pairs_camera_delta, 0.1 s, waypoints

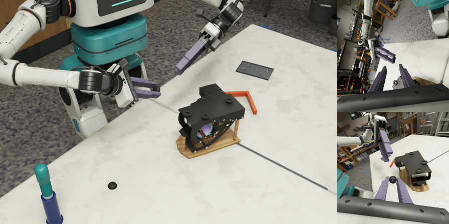R -47 -72 1305, 66 5 75, 36 86 -37, 28. L 38 -144 1317, -67 73 -13, 0 17 99, 44. Base. Camera 971, 2 -78 -63

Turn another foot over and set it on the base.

R: position x=+8 y=-50 z=+0 rotation rx=+8.5 ry=+6.2 rz=-7.4 grip=-3 | L: position x=-8 y=-26 z=+8 rotation rx=-8.3 ry=-6.3 rz=+7.9 | base forward=+0 left=+0 turn_left=+0.0
